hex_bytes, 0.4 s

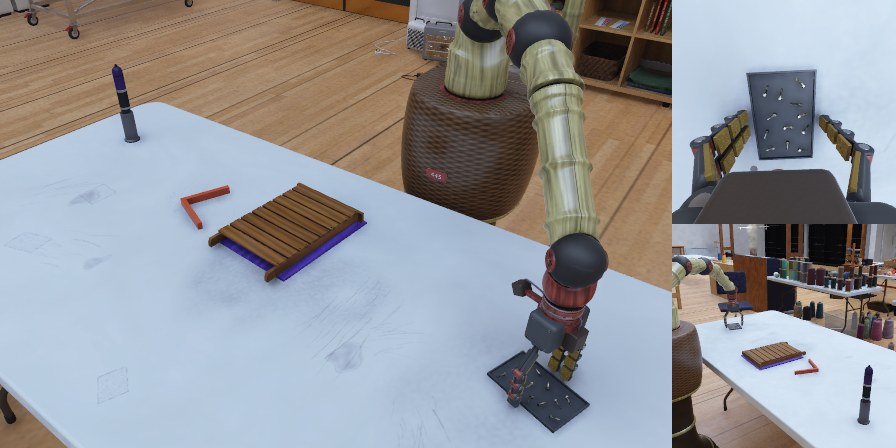R 356 813 664, 0 100 -1, -83 -1 -56, 110. Base. Camera 828, 0 58 82, 100 0 0

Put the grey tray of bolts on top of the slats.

7FF7FC8058037FA80078D800800800
